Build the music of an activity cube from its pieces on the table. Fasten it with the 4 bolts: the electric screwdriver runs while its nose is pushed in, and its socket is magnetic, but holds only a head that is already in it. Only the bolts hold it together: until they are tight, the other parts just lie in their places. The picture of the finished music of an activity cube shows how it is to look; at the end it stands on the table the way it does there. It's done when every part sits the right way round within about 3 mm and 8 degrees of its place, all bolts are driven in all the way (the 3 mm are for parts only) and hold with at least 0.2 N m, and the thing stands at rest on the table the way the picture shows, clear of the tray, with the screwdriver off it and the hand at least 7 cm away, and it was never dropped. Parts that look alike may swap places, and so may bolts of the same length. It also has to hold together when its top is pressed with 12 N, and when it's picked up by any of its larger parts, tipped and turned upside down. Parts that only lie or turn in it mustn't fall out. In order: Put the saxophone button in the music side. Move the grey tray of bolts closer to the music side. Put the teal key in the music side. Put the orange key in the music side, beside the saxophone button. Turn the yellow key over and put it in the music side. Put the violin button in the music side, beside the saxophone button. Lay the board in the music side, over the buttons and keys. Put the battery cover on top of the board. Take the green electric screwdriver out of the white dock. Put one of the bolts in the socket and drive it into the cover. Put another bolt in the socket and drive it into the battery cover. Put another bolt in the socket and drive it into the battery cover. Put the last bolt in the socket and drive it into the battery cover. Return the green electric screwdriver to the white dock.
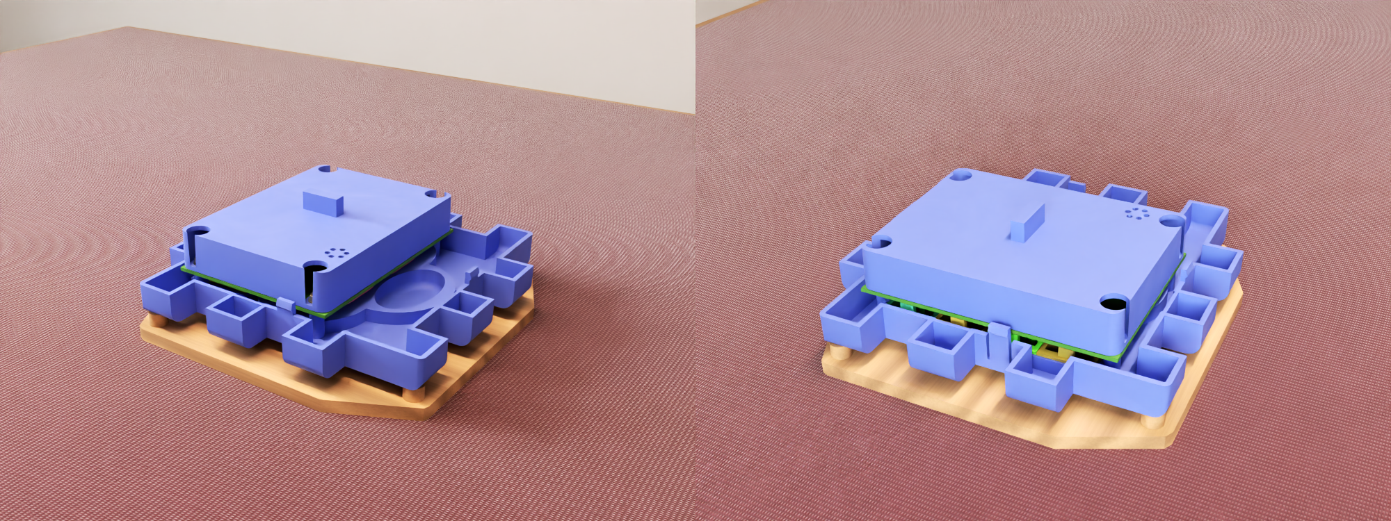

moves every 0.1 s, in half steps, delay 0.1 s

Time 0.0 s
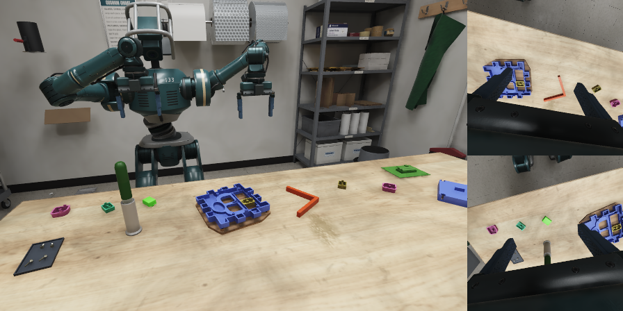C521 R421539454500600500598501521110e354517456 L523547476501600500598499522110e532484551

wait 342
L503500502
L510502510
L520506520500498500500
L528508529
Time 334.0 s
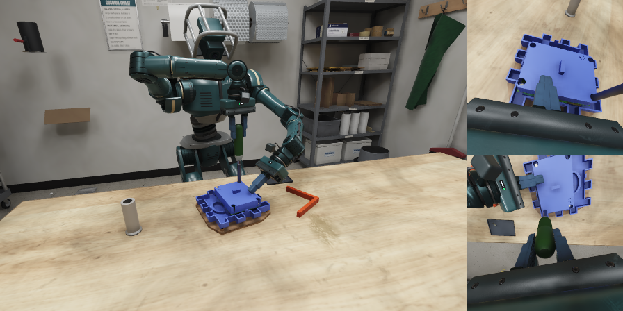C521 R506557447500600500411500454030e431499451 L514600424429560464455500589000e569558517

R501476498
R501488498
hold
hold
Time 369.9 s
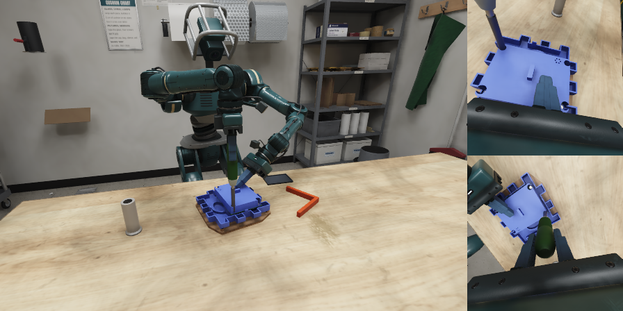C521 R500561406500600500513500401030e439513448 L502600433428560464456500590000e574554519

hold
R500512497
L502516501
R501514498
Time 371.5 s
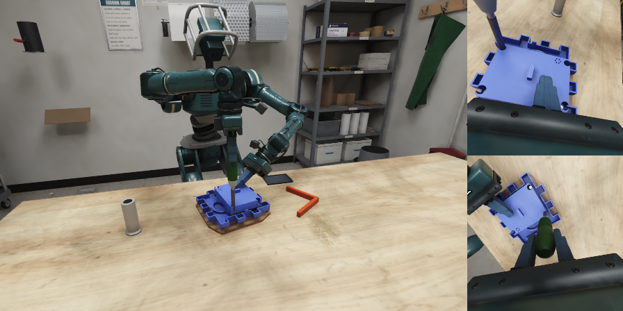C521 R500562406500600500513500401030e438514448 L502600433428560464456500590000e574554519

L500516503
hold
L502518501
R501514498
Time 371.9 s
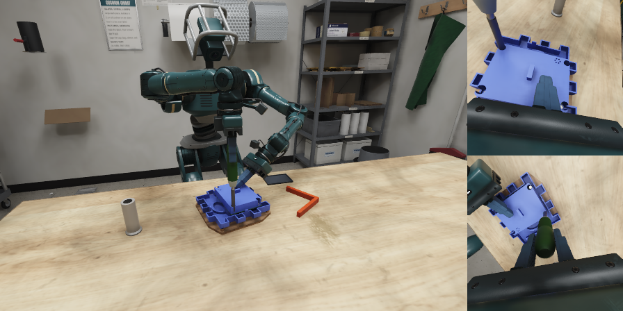C521 R500563406500600500513500401030e438514448 L502600434428560464456500590000e574554519

hold
hold
L502516501
hold
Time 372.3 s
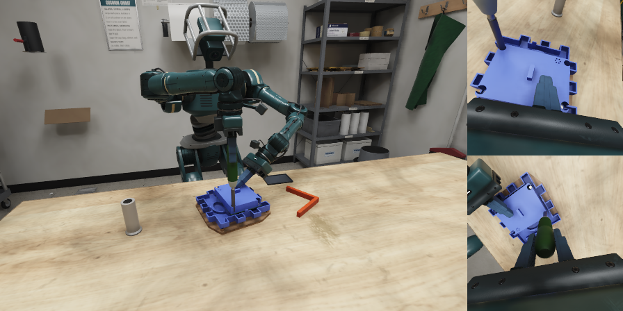C521 R500563406500600500513500401030e438514448 L502600433428560464456500590000e574554519

hold
R501514498 L500518503
hold
hold
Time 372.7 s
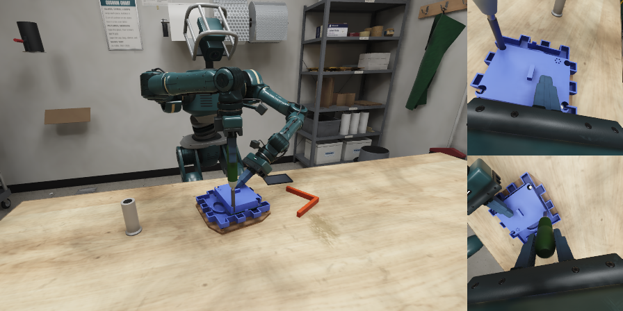C521 R500563406500600500513500401030e438514448 L502600433428560464456500590000e574554519

L502516501
hold
R501514498 L502518501
hold
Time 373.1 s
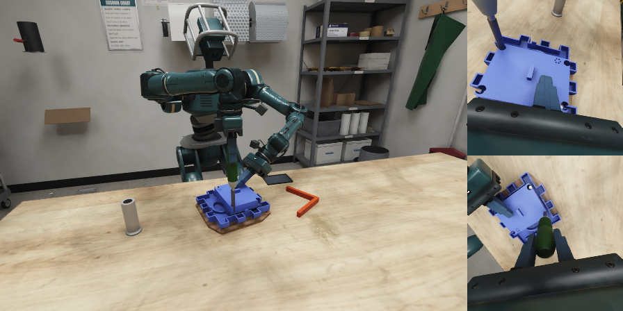C521 R500563406500600500513500401030e438514448 L502600434428560464456500590000e574554519

hold
hold
hold
hold
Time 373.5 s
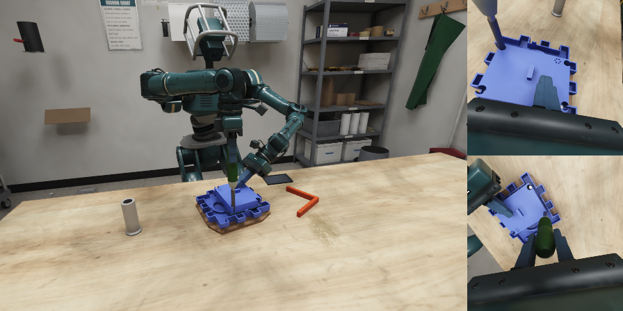C521 R500563406500600500513500401030e438514448 L502600433428560464456500590000e574554519

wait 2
R501512498
R501508498
R501504498
R501502498
hold
R501510498
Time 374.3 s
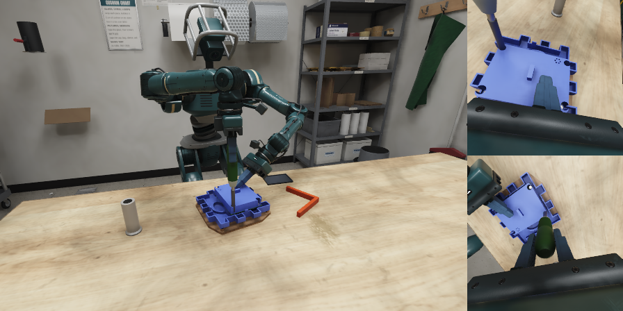C521 R500562406500600500513500401030e438514448 L502600433428560464456500590000e574554519

R500514500
R500516500
R498518499
hold
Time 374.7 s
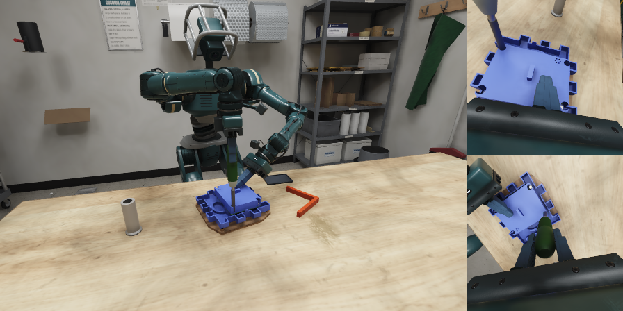C521 R500563406500600500514500401030e438514448 L502600433428560464456500590000e574554519

hold
R501510498
R501506498
R501498498
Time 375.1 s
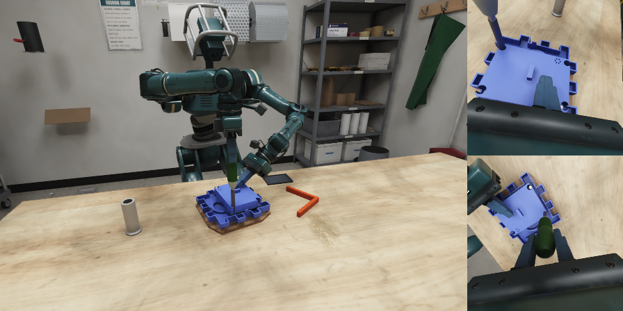C521 R500563406500600500513500401030e438514448 L502600433428560464456500590000e574554519

R501490498
R501480498
R501466498
R500458500
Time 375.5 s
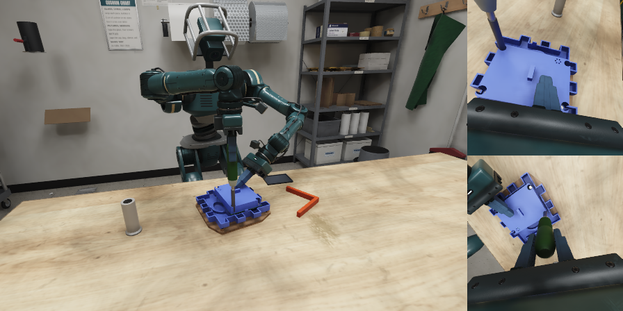C521 R500562406500600500513500401030e438513448 L502600433428560464456500590000e574554519

R498464499
R500472497
R501482498
hold
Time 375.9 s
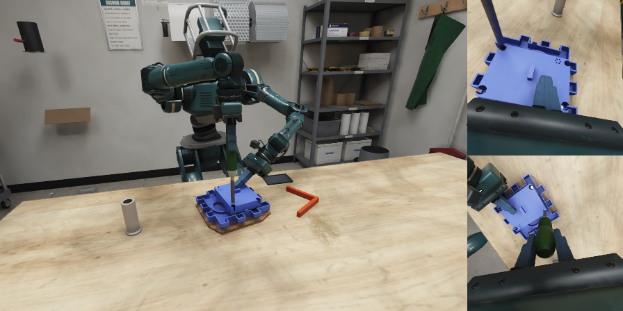C521 R500553406500600500513500401030e439510449 L502600433428560464456500590000e574554519

hold
hold
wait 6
R500500500
R499498502
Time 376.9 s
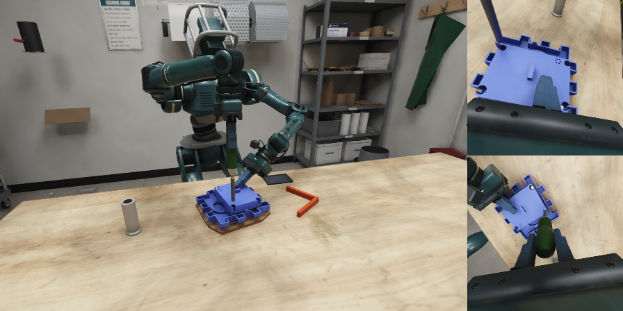C521 R500553406500600500513500401030e440509450 L502600433428560464456500590000e574554519

R497498508
R492498517
R485498529
R478498541
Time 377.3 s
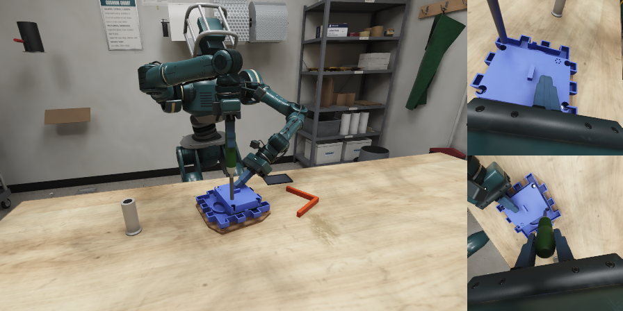C521 R499552408500600500513500401030e437509449 L502600433428560464456500590000e574554519

R472498556
R466500570
R464500576502500501500
R467498573
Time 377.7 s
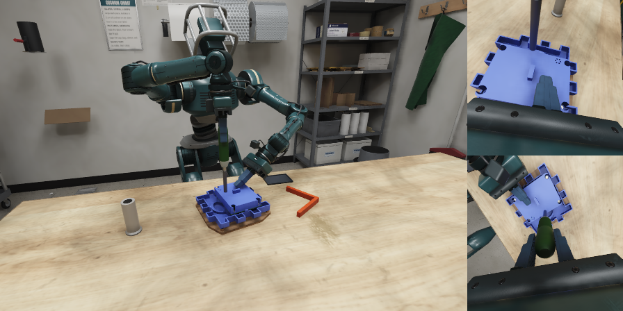C521 R493552422500600500513500401030e425508448 L502600433428560464456500590000e574554519

R471500564
R475502552
R482504537
R490504523
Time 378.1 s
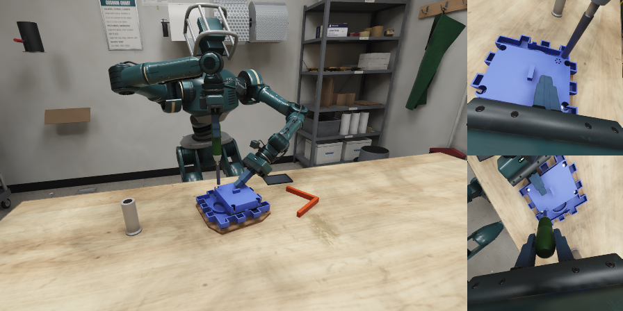C521 R487552435500600500513500401030e415508449 L502600433428560464456500590000e574554519

R496504509
hold
hold
hold
hold
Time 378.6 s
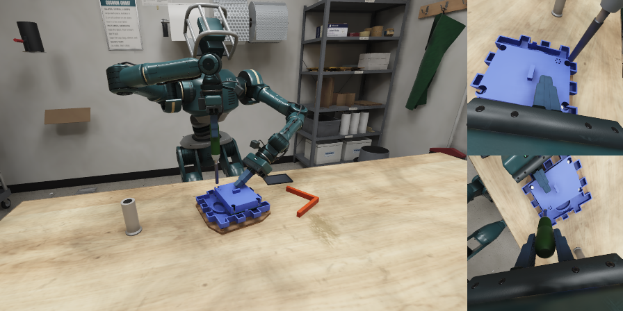C521 R486553437500600500513500401030e413509449 L502600433428560464456500590000e574554519

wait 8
R500504497
R500508497
R500510497e499498502
R501510498
R501510498
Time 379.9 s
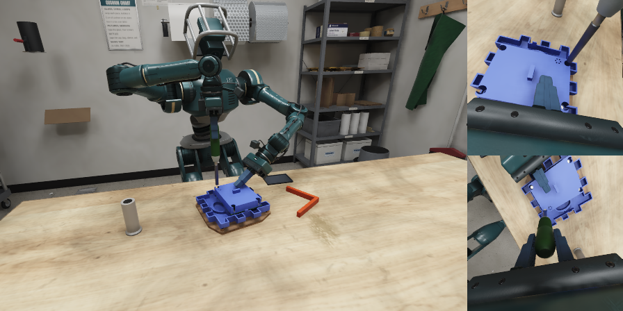C521 R486555437500600500513500401030e412509449 L502600433428560464456500590000e575554519

R498510499
R498510499
R500510497
R500510497
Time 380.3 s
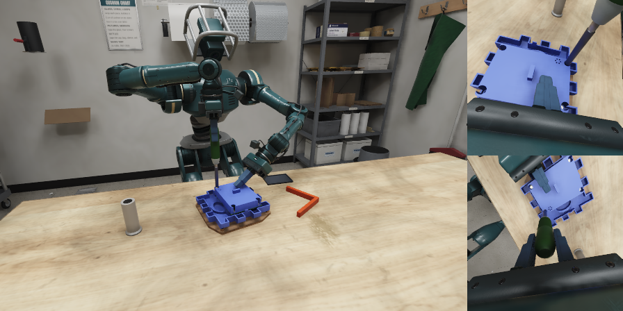C521 R486557437500600500513500401030e412510449 L502600433428560464456500590000e575555519

R500510500
R500510500
R501510498
R501510498
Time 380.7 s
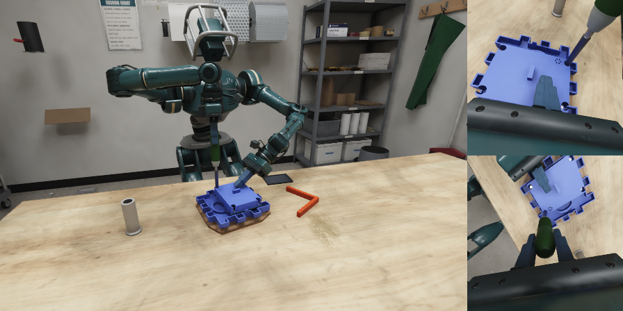C521 R485559437500600500513500401030e412511449 L502600433428560464456500590000e575555519

R501510498
R500508500
R500506500
R501504498
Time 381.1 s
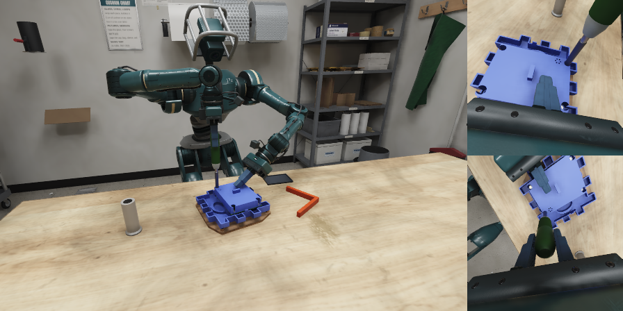C521 R486561437500600500513500401030e412512449 L502600433428560464456500590000e575555519

hold
R501500498 L501502498500500500500
hold
R498500499
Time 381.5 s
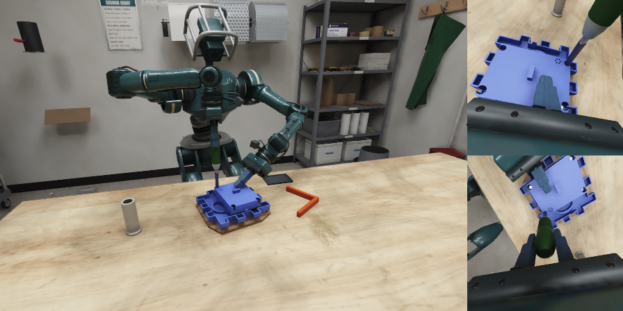C521 R486561437500600500513500401030e412512449 L503600433428560464456500590000e575555520

hold
hold
hold
hold
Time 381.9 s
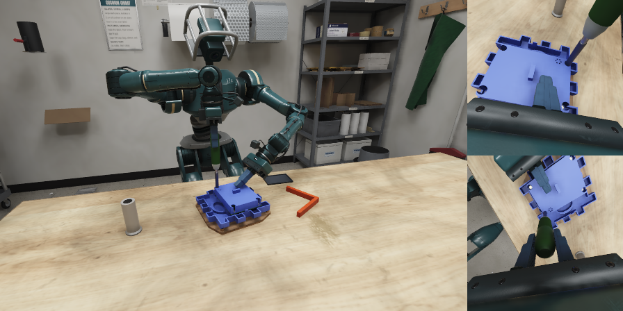C521 R486561437500600501513501401030e412512449 L503600433428560464456500590000e575555520

R500504500 L499508502
R500510500 L499512502
R500514500 L500518500
R501514498 L500520500
hold
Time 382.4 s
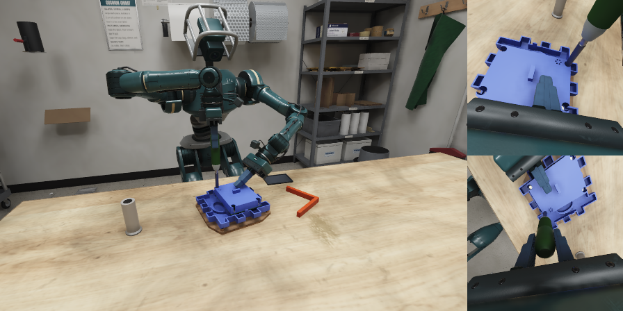C521 R485562437500600500513500401030e412512449 L502600433428559464456501590000e574555520

R500508497
R500510497
L503518502
R501510498
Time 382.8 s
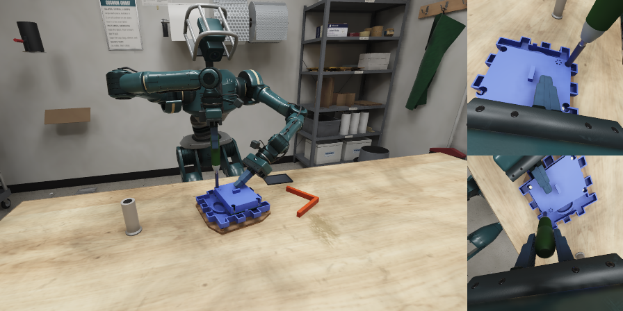C521 R486563437500600500513500401030e412512449 L502600433428558463456501590000e574556520

hold
R498512499
L500516503
R500510497
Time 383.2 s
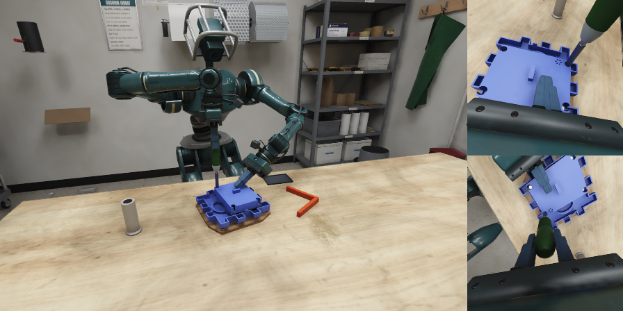C521 R485563437500600500513500401030e412513449 L502600433428558463456501590000e574556520

hold
R501510498
hold
hold
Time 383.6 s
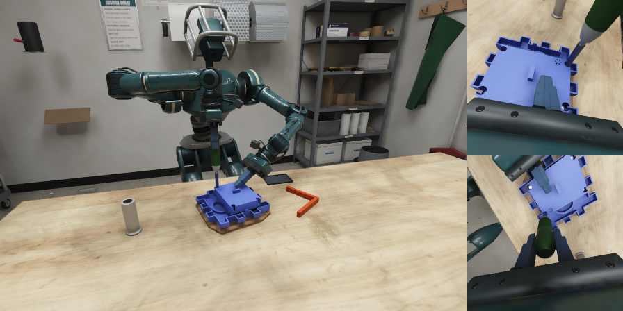C521 R486563437500600500513500401030e412513449 L502600433428559464456501590000e574556520

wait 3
R500508497
R500504497
R500498497
R500490497
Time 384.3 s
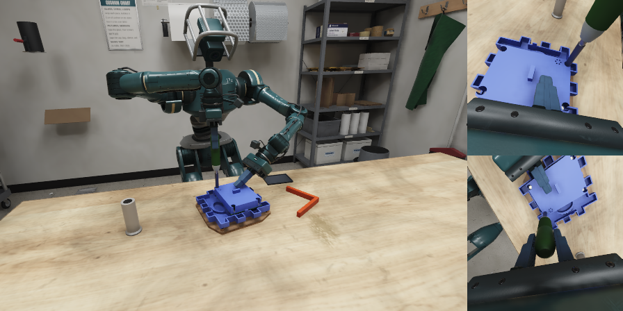C521 R486563437500600500513500401030e412513449 L502600433428559464456501590000e574556520

R501480498
R501468498
R500458500
R498458499
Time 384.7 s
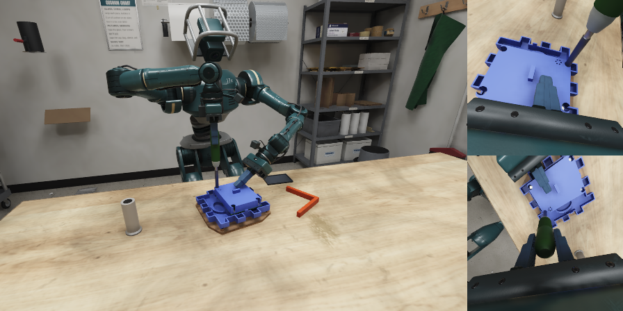C521 R486558437500600500513500401030e412511449 L502600433428559464456501590000e574555520

R500466497
R501480498
R501492498
hold
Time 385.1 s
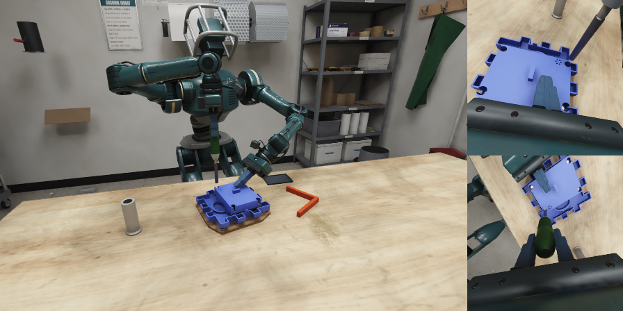C521 R485552437500600500513500401030e412508449 L502600433428559464456501590000e574555520

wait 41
R501498498 L502514501
R500496500 L503510502
R498488499500502500500 L505502504
R495480496 L508490506
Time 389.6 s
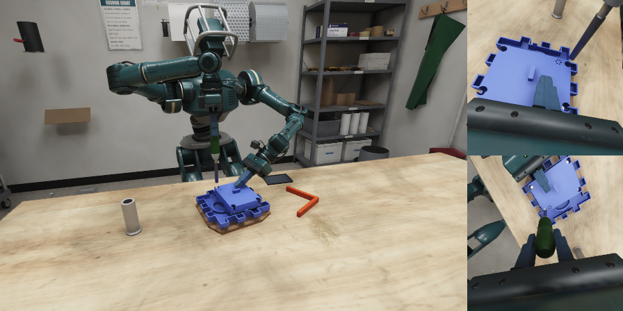C521 R486552436500600500513500401030e413508449 L502600433428559464456501590000e574555520

R485474491500506500500 L513474510502500497500
R471470482500510500500 L521462516501502496500
R456470472500518500500 L528464529500506490500
R446470461500522500500 L538468542501506486500
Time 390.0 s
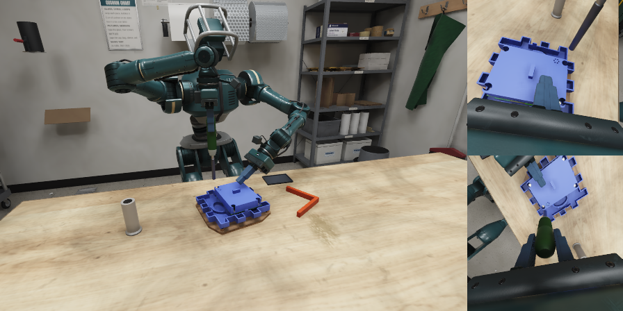C521 R482547434500600500509501400030e410507450 L505595435429561465456500590000e578552521

R434478454500528500500 L549476558502508481500
R422486450500532500500 L558486569503512477500e548454542
R416490448500534500500 L564494574503514472500
R417490447500534500500 L567496577503514470500
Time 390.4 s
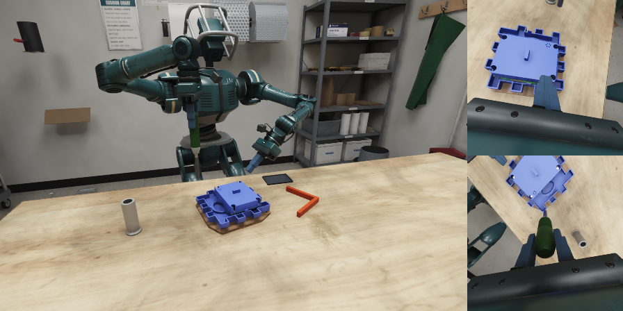C521 R471543427500600501492501400030e401507453 L514590444434569468461505592000e587543528

R417490447499534502500 L569498581503514470500
R417490447499534502500e465500516 L572496580503514470500
R415490447500534500500 L572496580505514471500
R413488446500534500500 L572498583506516472500e529466560
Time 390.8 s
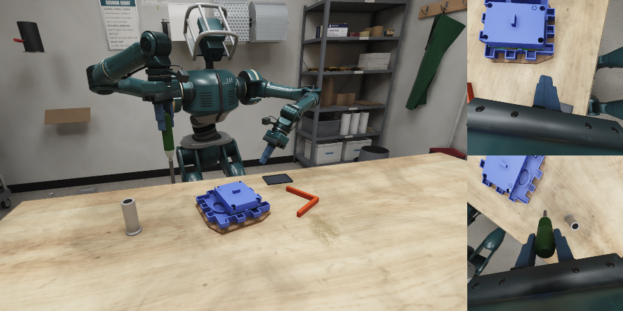C521 R451541414500600501464500407030e393508456 L530589463450583476473511596000e596535540

R417490447500532500500 L569498584506516472500
R427492451500530500500 L569496584506516472500
R438494460499526502500 L571496585509518472500
R449494471499520502500 L572496583511518473500
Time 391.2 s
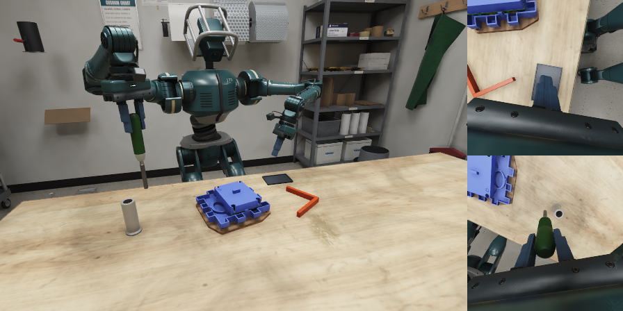C521 R435539404501600501445501416030e388509458 L543588478464592483484512598000e602529553

R465496480500514500500 L574494582511518473500
R480496487500510500500 L573494579511518473500e508482562
R490496493 L572496578509516475500
R497498498 L567498577509516475500
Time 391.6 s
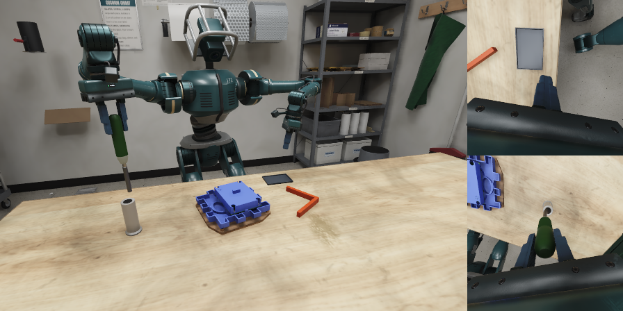C521 R426538399501600501434501425030e388509458 L558587495481598492498508600000e605526567

L557498567509514479500
L547500551508512483500
L532500534504508488500
L520500523503504492500
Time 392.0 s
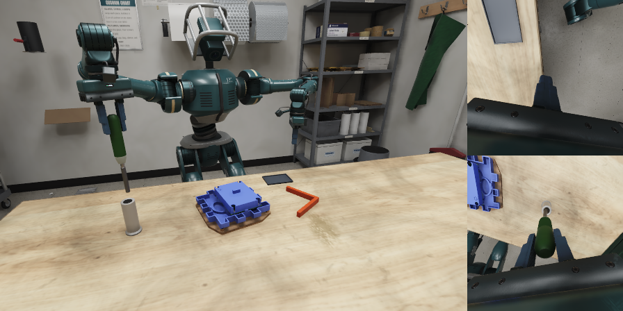C521 R425538398500600501434501425030e388508458 L571586510497600499509502600000e605525579

L510500513
L505500504501500498500
hold
hold
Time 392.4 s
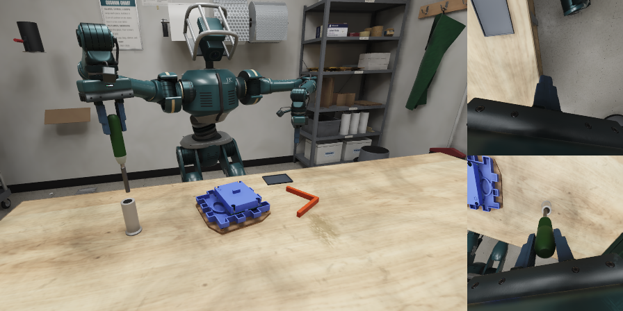C521 R425538398500600501434501425030e388508458 L575586514501600501512499599000e604525582

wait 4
R497502500
R496510502
R494522501
R494534501
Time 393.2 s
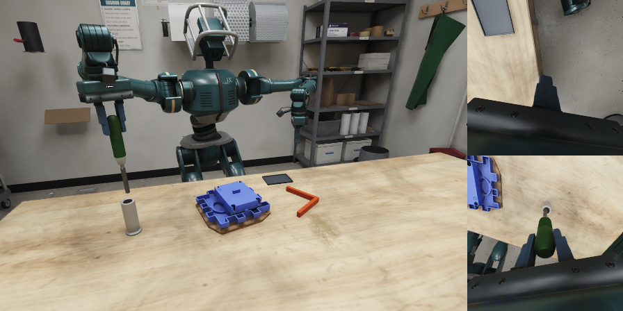C521 R424539398500600501434501425030e387509458 L575586514501600501512499599000e605525582

R494546501
R496554499
R498558499
R500556500
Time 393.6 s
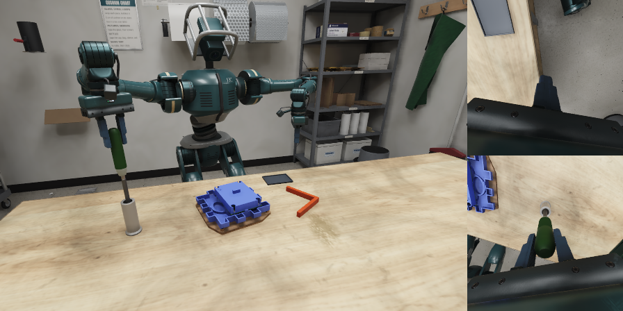C521 R424547398500600501434501425030e384513459 L575586514501600501512499599000e605525582

R502556501
R502554501
R500550500
R500540500
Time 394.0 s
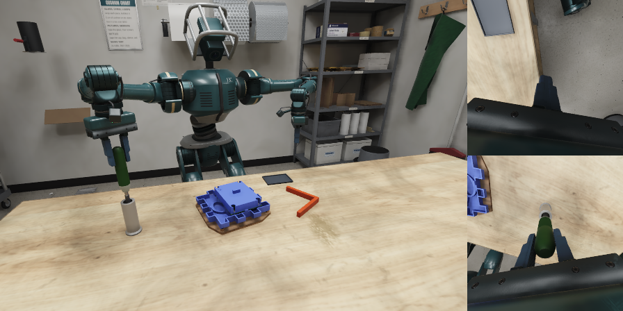C521 R424561398500600501434501425030e382517459 L575586514501600501512499599000e605525582

R500526500
R500516500
hold
hold
